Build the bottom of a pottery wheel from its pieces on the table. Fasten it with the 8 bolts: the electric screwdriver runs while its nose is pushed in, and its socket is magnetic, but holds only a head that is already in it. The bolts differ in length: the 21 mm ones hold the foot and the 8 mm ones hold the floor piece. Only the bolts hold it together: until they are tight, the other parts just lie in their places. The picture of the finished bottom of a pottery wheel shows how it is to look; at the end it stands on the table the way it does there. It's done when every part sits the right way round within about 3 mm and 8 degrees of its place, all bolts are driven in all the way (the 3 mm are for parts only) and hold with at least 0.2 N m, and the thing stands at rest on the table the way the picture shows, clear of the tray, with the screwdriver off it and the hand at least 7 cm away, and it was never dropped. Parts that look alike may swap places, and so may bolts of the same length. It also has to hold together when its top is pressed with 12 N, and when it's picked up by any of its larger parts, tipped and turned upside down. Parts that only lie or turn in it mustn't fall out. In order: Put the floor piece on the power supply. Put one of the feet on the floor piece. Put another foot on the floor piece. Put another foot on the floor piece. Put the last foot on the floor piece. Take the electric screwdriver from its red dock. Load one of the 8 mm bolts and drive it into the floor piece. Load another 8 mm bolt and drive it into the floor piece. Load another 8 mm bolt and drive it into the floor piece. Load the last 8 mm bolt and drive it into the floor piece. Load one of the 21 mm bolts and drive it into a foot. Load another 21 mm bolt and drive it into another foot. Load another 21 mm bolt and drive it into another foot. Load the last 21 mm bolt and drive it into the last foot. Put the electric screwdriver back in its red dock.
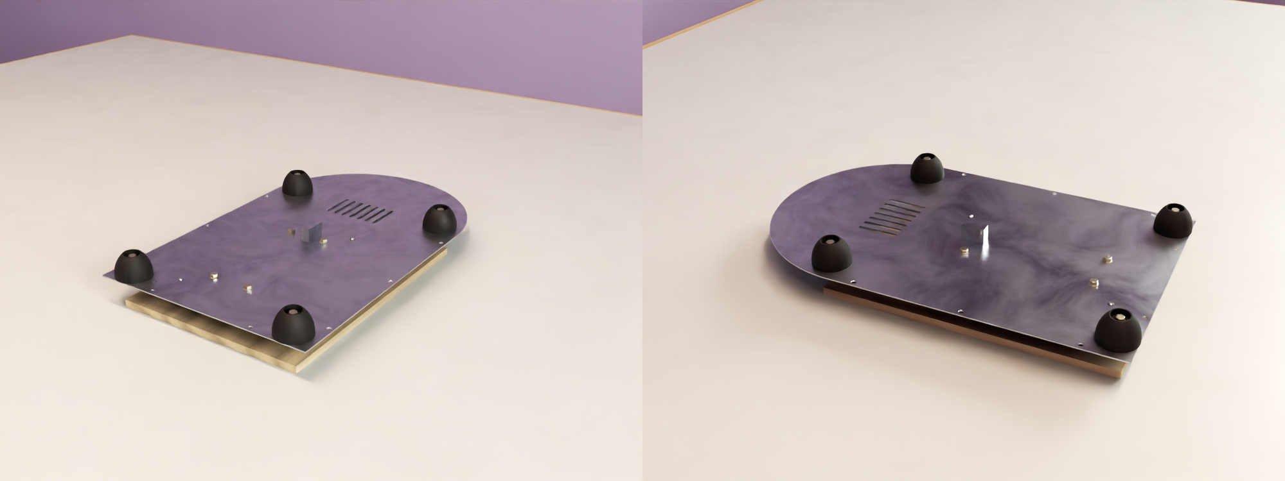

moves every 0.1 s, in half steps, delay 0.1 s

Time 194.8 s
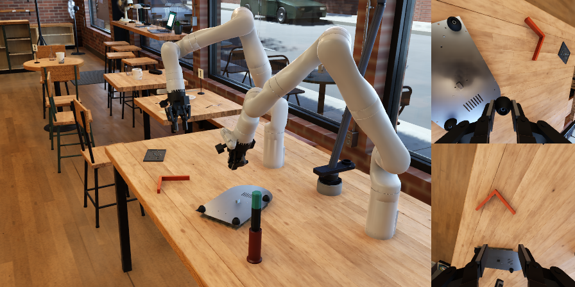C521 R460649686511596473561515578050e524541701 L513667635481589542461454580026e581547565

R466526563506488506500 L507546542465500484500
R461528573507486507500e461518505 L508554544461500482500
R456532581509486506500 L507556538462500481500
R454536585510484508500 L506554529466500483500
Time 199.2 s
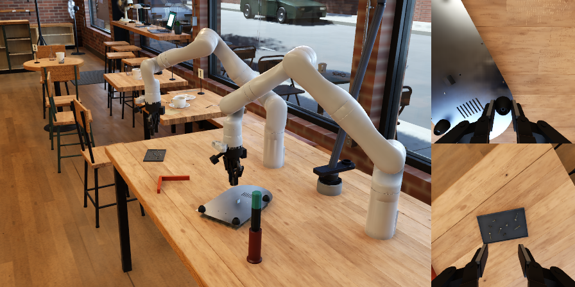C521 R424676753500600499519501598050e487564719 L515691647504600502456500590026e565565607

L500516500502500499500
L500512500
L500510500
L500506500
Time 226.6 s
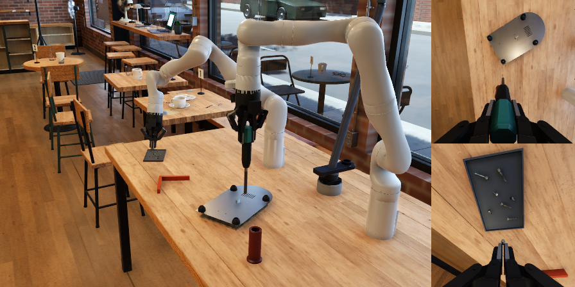C521 R424687736493595470599505491002e482571716 L520617570500600500593500537027e597539559

R541488449494446509500 L479496607500534500500
R541492449492446510500 L479492607501534502500
R541496449491446508500 L478494602500536500500
R540496447489446509500 L478494602500536500500
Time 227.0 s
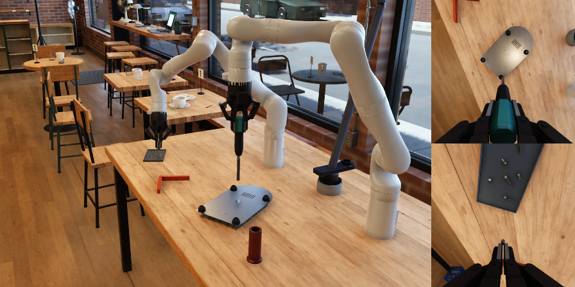C521 R433685725500594465595512530002e486565716 L515616593501600500599500511027e588542566

R541496449488446512500e511488498 L479494604500534500500
R541496452488448512500 L480494597501532502500
R540496450487448513500 L482496586501528502500
R540496447487448513500 L484500573500524500500
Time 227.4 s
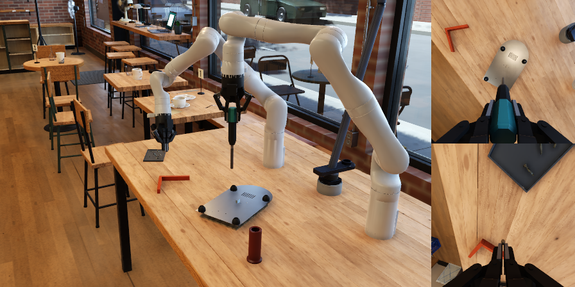C521 R442684714507591459574523563002e489562716 L511615614501600500599499486027e577548576

R541496449485448514500 L488500561500522500500
R542494446483448515500 L490508541500516500500
R542498451483450515500 L495514526500512500500
R542496451483452518500 L497514511
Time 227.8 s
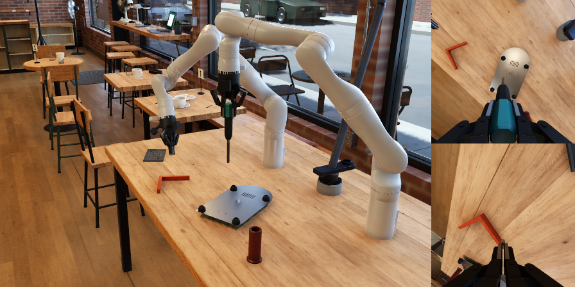C521 R450683703515587454542537583002e492559717 L509615627501600499595499470027e571553585

R542496451483452518500
R541494449480452517500 L500498500501500502500
R540494447478452518500
R540496450478452518500
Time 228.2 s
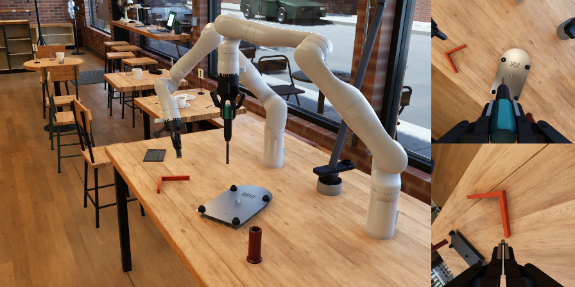C521 R459682692522583449505551586002e494557719 L508617629500600499595500467027e570554585

R541494449478454521500
R542496451478454521500
R540494450476454522500
R540494447475456520500
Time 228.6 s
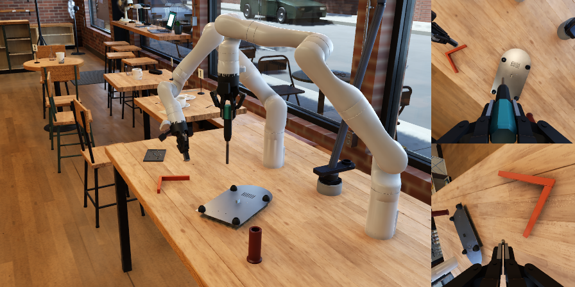C521 R468681681528578445468562571002e495556721 L508617629500600500595500467027e571554585

R540496447473458521500
R541496449473458521500e495504503
R541496452472458524500
R543496448472458524500
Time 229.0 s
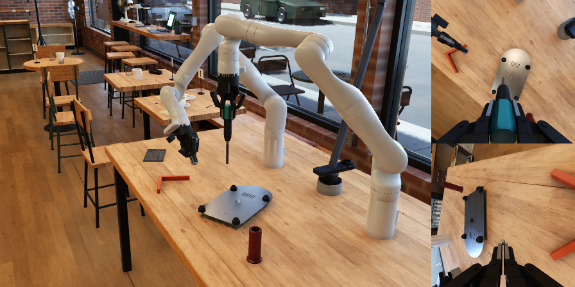C521 R476680670535573441438565544002e494557723 L508617629500600500595500468027e571554585

R541498449471460525500
R541496449470462523500
R541496452468462524500
R538496451469462526500
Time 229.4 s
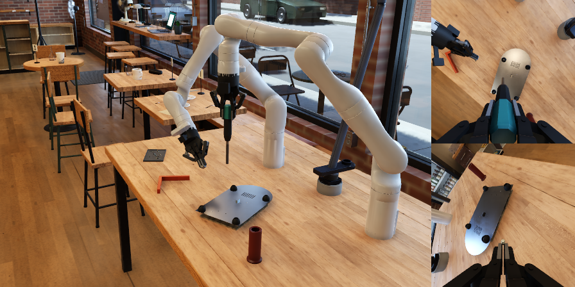C521 R484680660540567438420559513002e492559724 L508617629500600500595500468027e571554585

R540496450467464527500
R541496449467464527500
R541496452467466527500
R541496449465468526500
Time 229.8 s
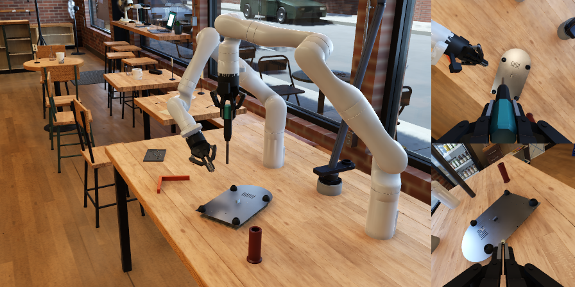C521 R494679647546560434411537473002e489562726 L508617629500600500595500468027e571554585

R540496450465468526500e475528506
R534498456468472524500
R529498463475478520500
R521500473485488514500
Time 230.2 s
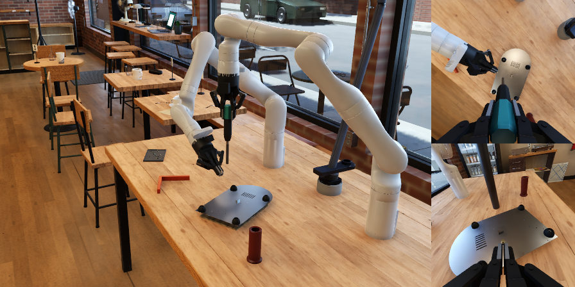C521 R502678637551553432417510446002e484568728 L508617629500600500595500468027e571554585

R519498477493494507500
R511500484497498502500
hold
hold
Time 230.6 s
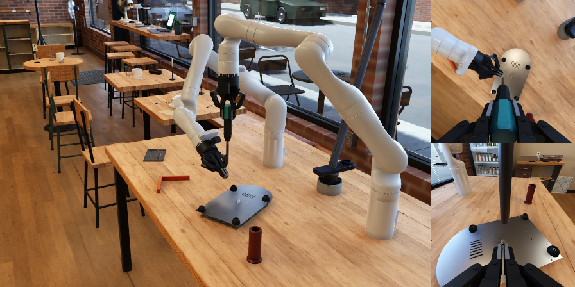C521 R506678632552551431420500440002e482570727 L508617629500600500595500468027e571554585

hold
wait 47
L500500500
L501510502
L501522502
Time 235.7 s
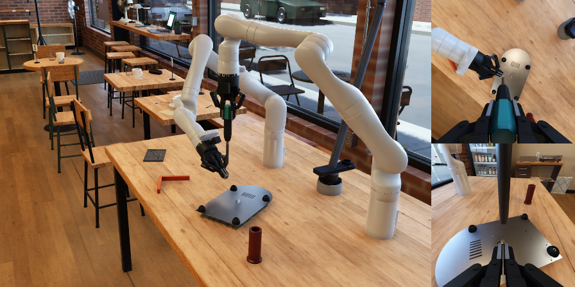C521 R506678632551551431420500440002e482570727 L508618629500600500595500468027e571554585

L501528502
L500526500e495504489
L500520500
L498516501500500500500
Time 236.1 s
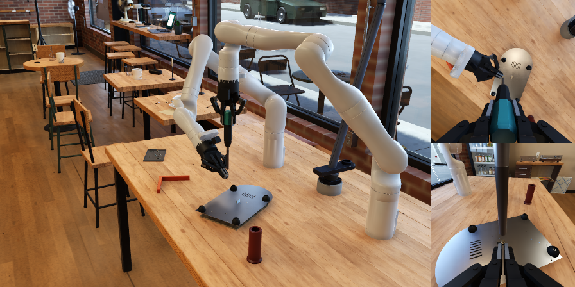C521 R506678632551551431420500440002e482570727 L508623629500600499595500468027e570554583

L501512502
L500508500
R500498500 L500506500
hold
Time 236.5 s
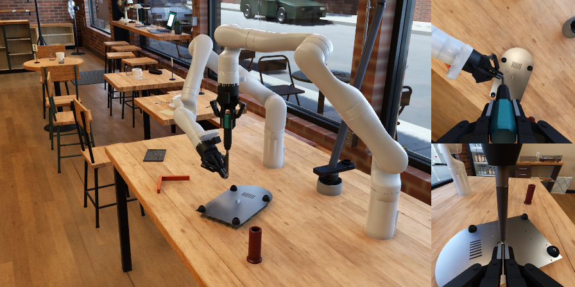C521 R506678632551551431420500440002e482570727 L508626629500600499595500468027e570554583

L500502500
L500502500
hold
L500500500
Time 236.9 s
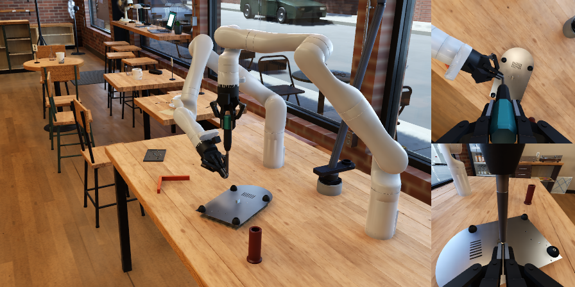C521 R506677632551551431420500440002e482570727 L508627629500600499595500468027e570554582

L500500500
hold
L500500500
L500500500
L500502500
hold
L500502500
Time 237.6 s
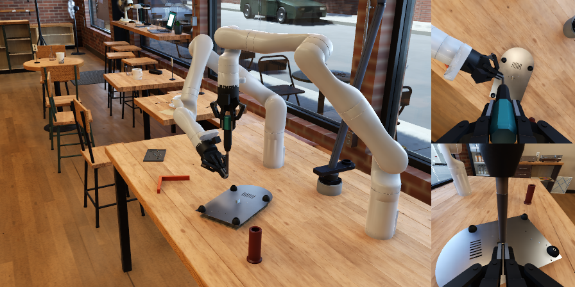C521 R506678632551551431420500440002e482570727 L508628630500600499595500468027e570554582

hold
hold
hold
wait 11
L500500500500498500500
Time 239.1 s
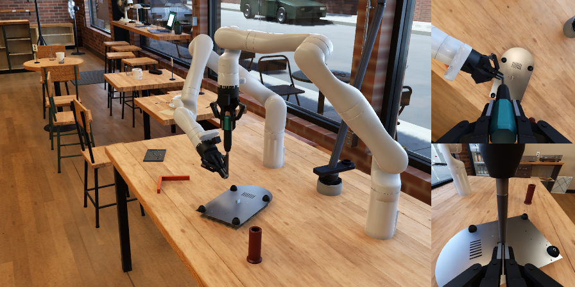C521 R506678632551551431420500440002e482570727 L508628629500600499595500468027e570554582

L500500500500484500500
L500502500500468500500
L500502500500462500500
L500502500500462500500
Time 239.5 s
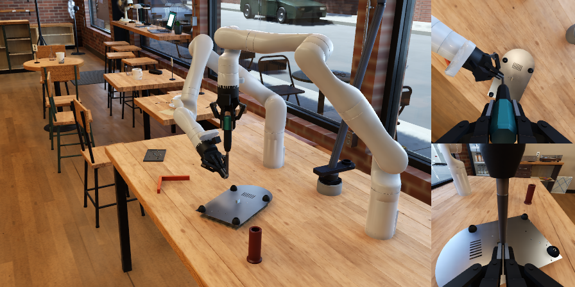C521 R506678632551551431420500440002e482570727 L508628629500600499597500475027e570554583

L500500500500462500500
L500500500500462500500
L500500500500462500500
L500502500500460500500
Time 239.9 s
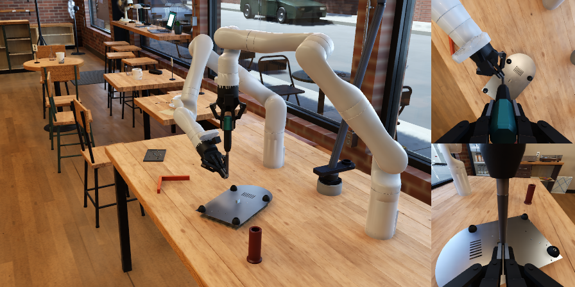C521 R506678632551551431420500440002e482570727 L508628629500600499600500507027e571553584

L500502500500460500500
L501502502499464498500
L500500500499478498500
hold
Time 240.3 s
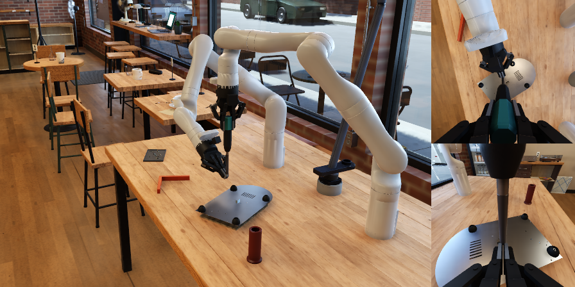C521 R506678632551551431420500440002e482570727 L508628630501600500593500536027e572553586

L500502500500500500500
hold
hold
hold
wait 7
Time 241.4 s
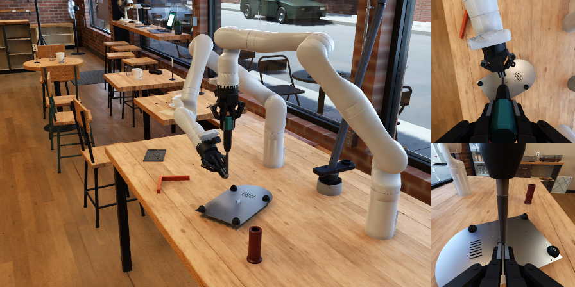C521 R506678632551551431420500440002e482570727 L508628630501600499592500538027e572553586

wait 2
L500500500500498500500
L500500500500484500500
L500500500500468500500
L500500500500462500500
L500500500500462500500
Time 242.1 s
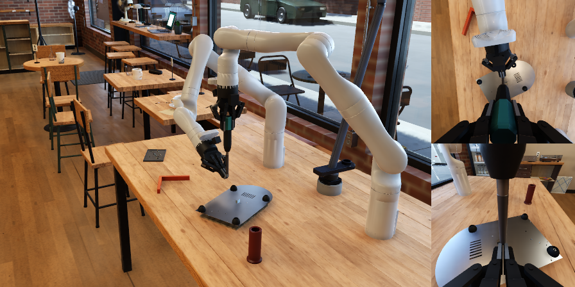C521 R506678632551551431420500440002e482570727 L508628630501600499589500546027e572553587

L500500500500462500500
L500498500500462500500
L500498500500462500500
L500498500500460500500
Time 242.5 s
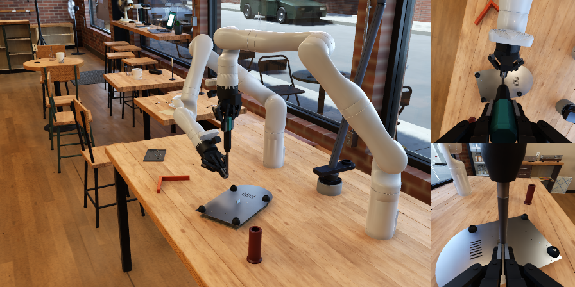C521 R506677632551551431420500440002e482570727 L508628630501600500570500572027e573552588

L500498500500460500500
L500498500500464500500
L500498500500478500500
hold
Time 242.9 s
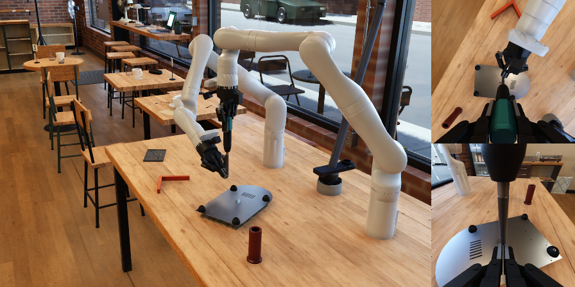C521 R506677632551551431420500440002e482570727 L508628630501600500547500589027e574552589

hold
hold
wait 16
R500502500500500500512
hold
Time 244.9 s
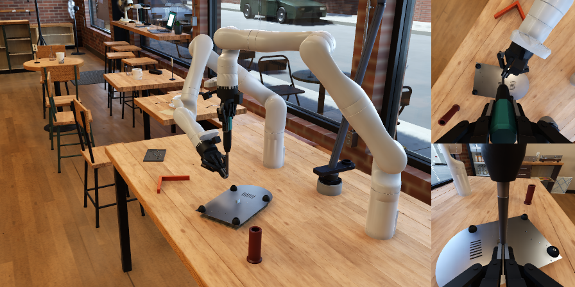C521 R506677632551551431420500440002e482570727 L508628630501600500544500590027e574551589

hold
hold
hold
R491500512502502499500
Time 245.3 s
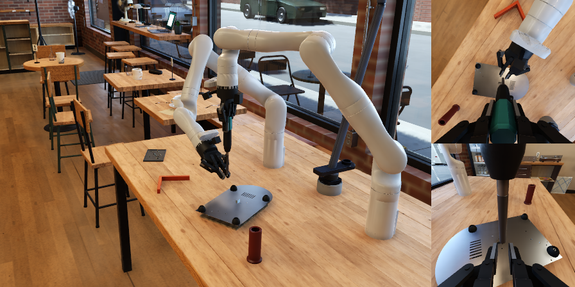C521 R506678632551551431420500440018e482571727 L508628630501600500544500590027e574551589

R479500527505504497500
R469500540513512490500
R469500545522518482500
R460502550529524475500
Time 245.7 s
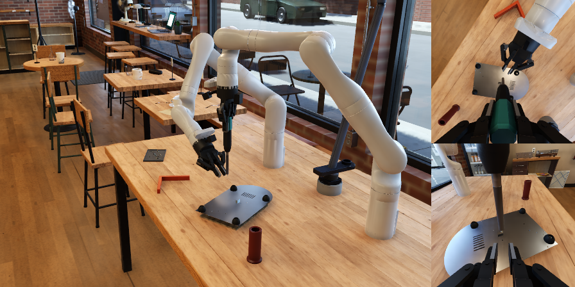C521 R502678638550553431416508446018e483569729 L508628630501600500544500590027e574551589

R456502555534530472492
R454502559536532471500
R457502559534532472500e521476485
R454504559534534472500 L510504489
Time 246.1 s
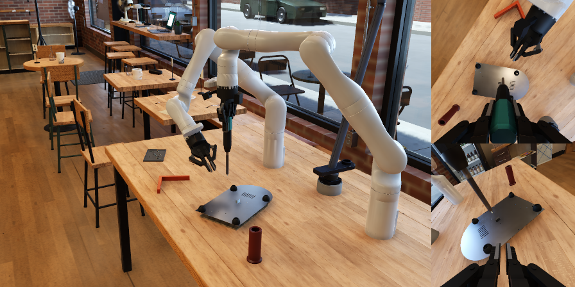C521 R492678650547559434412537471011e488563728 L508628630501600500544500590027e574551589

R455504556534536472500 L520514476
R453506557533536473500 L527530467
R452504560532536476500 L528542469
R449504559532538476500 L521548480
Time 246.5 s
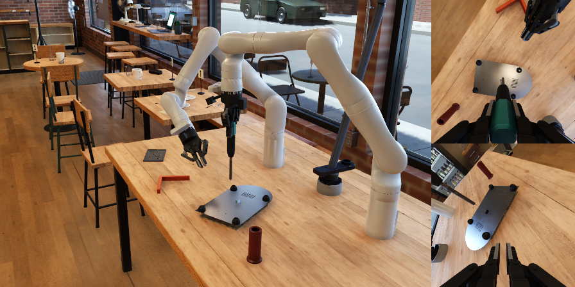C521 R482679663542566438419558506010e491560726 L512633625501600500544500590027e578548586

R453502557532540476500 L510546489
R456506558531540474500 L503540498
R453504557530540477500 L502532499
R454506559529542478500 L500516500
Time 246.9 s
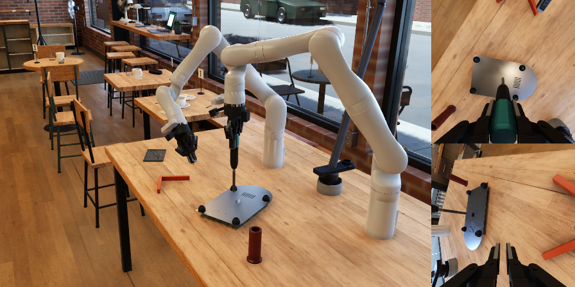C521 R472680676537572442437566542010e492559725 L514643623501600500544500590027e580547583

R453502557527542479500
R452502560527544479500
R454504559527544479500
R454506559527546479500
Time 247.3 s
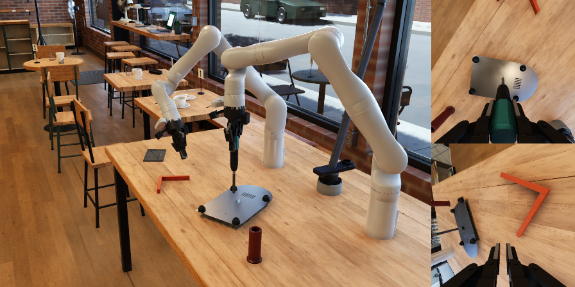C521 R462680689531578446467562571010e491560724 L514644622501600500544500590027e579547583

R453504557525546480500
R453504557523546481500e487514487
R451504558523546481500
R453504557522548482500
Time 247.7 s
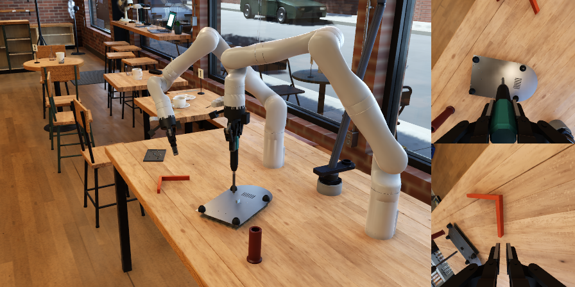C521 R454681700526583450499552585010e489562722 L514644623501600500544500590027e579547583

R454504559523548484500
R454506559521550485500
R454506559519550486500
R453506562519550486500
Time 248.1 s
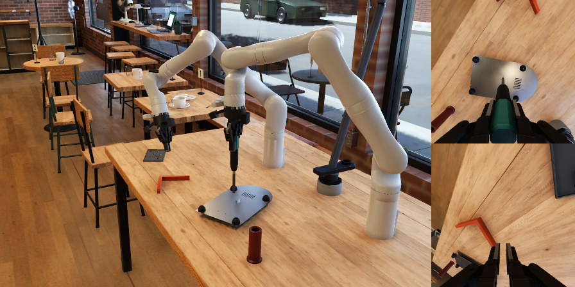C521 R444682712520587456536536586010e486566721 L514644623501600500544500590027e579547583

R451502558518550487500
R453504557518552487500
R452504560519552488500
R451504558517552490500
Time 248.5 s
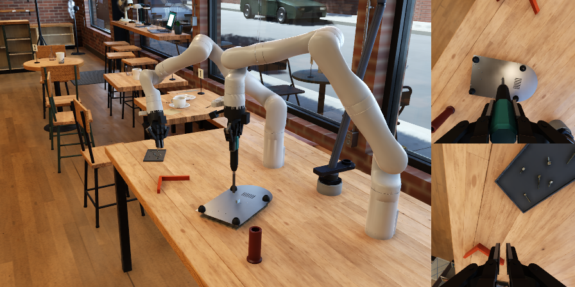C521 R432683727513592462573517566010e482570722 L514644623501600500544500590027e579547583

R451506558515552491500
R453510557514554492500
R455516556512554493500e478534506
R464524545510546494500
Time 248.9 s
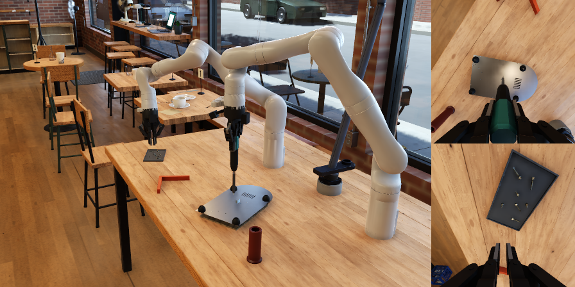C521 R422684739506595468594505534010e477576724 L514644623501600500544500590027e579547583

R475532532509538495500
R486534516506524499500
R496530505503512501500
R500518500
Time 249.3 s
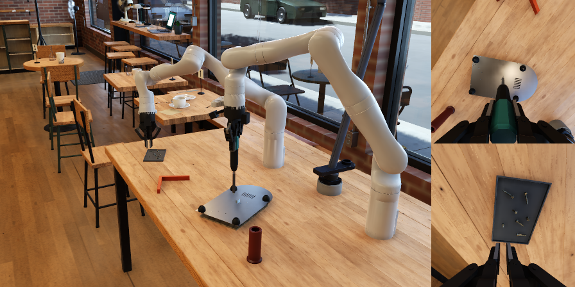C521 R418691745503596472599501511010e473583724 L514644623501600500544500590027e579547583

hold
hold
hold
hold
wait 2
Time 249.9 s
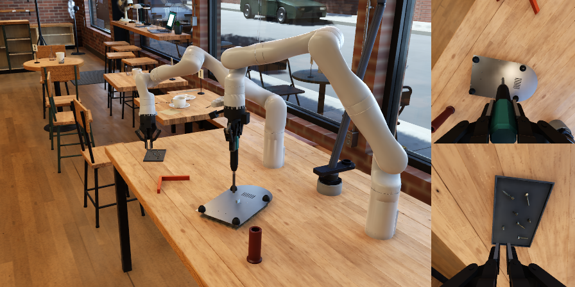C521 R418693745502596472599501510010e473583724 L514644623501600500544500590027e579547583

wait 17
L500504500
L498514501
L498520501
L498518501
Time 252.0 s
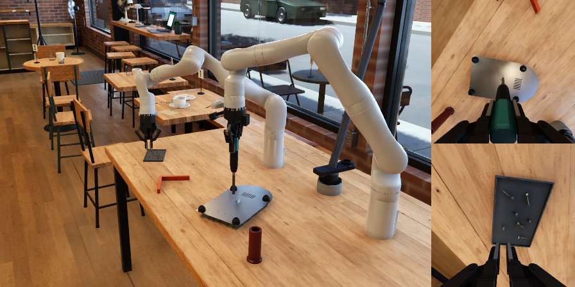C521 R418693745502596472599501510010e473583724 L514647623501600500544500590027e579548584

L498512501500500500500
L500510500
L500508500
L500504500
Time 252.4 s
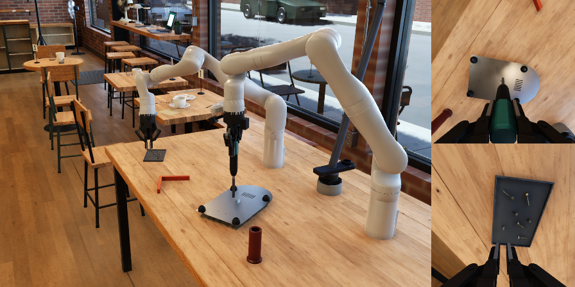C521 R418693745502596472599501510010e473583724 L514650623501600500544500590027e577549584

L500504500
hold
L500500500
L500500500
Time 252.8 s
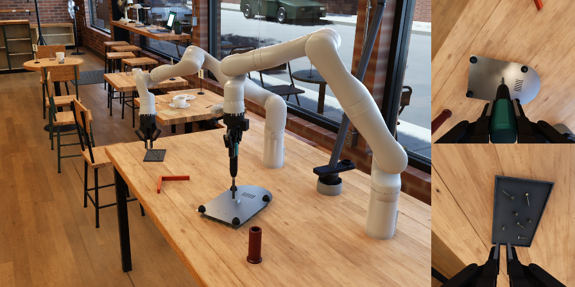C521 R418693745502596472599501510010e473583724 L514651623501600500544500590027e577549584

hold
L500500500
L500502500
hold
L500502500
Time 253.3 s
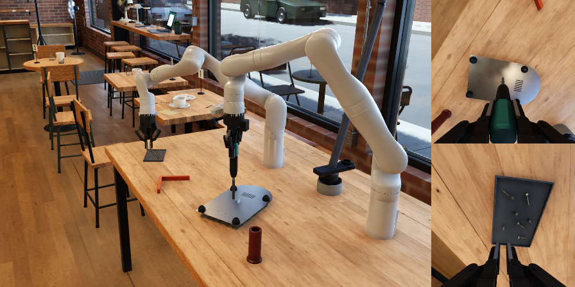C521 R418693745502596472599501510010e473583724 L514651623501600500544500590027e577549584

hold
L500502500
hold
hold
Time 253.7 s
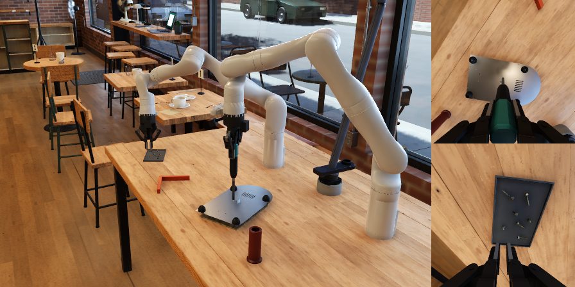C521 R418693745502596472599501510010e473583724 L514652623501600500544500590027e577549584

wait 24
R500502500
R500510500 L500500500
R500522500 L500504500
R502532499 L502506499
